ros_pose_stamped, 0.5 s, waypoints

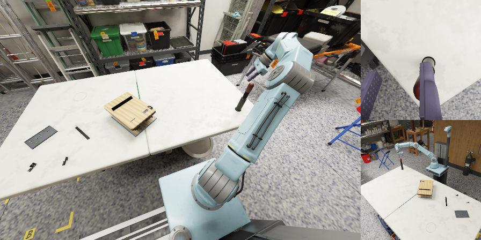R 493 -444 285, 24 41 -88, 87 -49 0, 46. Base. Camera 11 158 676, 59 -21 -78, -34 -94 0
pose: {position: {x: 0.4928, y: -0.4442, z: 0.2848}, orientation: {x: -0.838, y: -0.488, z: -0.211, w: 0.120}}
gripper: {position: 0.0458}
base: {forward: 0.0000, left: 0.0000, turn_left: 0.000}

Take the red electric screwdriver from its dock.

pose: {position: {x: 0.4930, y: -0.4435, z: 0.2849}, orientation: {x: -0.838, y: -0.488, z: -0.211, w: 0.120}}
base: {forward: -0.0008, left: -0.0461, turn_left: 0.002}
